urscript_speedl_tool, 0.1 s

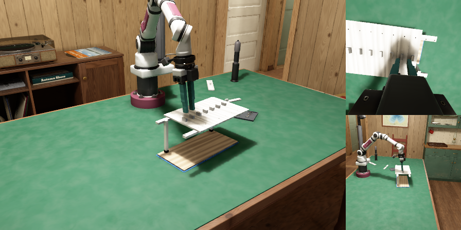R 53 399 942, 10 99 -7, -72 3 -70, 20. Camera 570, 0 41 91, 100 0 0

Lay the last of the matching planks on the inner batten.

speedl(in_tool([-0.058, -0.216, 0.014, 0.13, -0.16, -0.20]), a=5)
rq_move(147)
